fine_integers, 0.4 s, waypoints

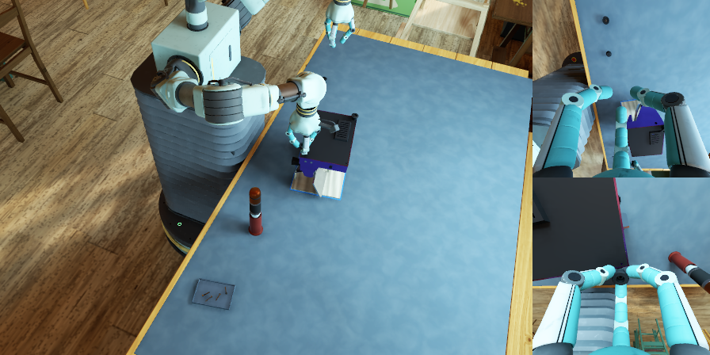R 452 -151 988, 0 0 -100, -52 -86 0, 19, tips 0 -18 146, 15 8 146, -14 8 146. L 404 294 1076, -1 0 -100, 88 48 -1, 31, tips 0 23 146, 20 -12 147, -20 -12 147. Base. Camera 713 -1063 2034, -24 57 -79, 92 40 1
45172,-15086,98843,-30228,8439,53,1859,0,-1848,14570,1486,843,14553,-1427,791,14576,40367,29365,107555,-15944,-27029,122,3084,0,2349,14632,2024,-1158,14662,-2033,-1169,14664,0,0,0

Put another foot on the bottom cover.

45625,-15135,96532,-30233,8439,36,363,0,-1468,14422,1031,571,14322,-928,590,14277,40370,29361,107557,-15943,-27031,121,3070,0,2323,14638,1997,-1163,14601,-2009,-1147,14608,-6,-5,0
